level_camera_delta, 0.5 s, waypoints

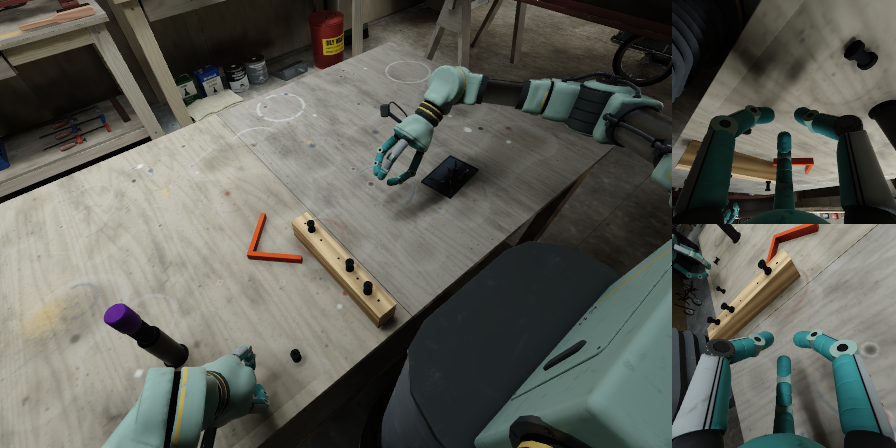R 90 538 568, -60 65 -47, 27 71 65, 27, tips 0 -22 146, 19 10 146, -19 11 146. L -181 602 135, 4 95 32, -92 16 -35, 27, tips 0 22 146, 19 -10 146, -19 -10 146. Base. Camera 661, -4 78 62, 100 5 0

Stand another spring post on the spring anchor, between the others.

R644497579557463466501t500500500i500500500m500500500 L503510501501497499501t500500500i500500500m500500500 B500500500
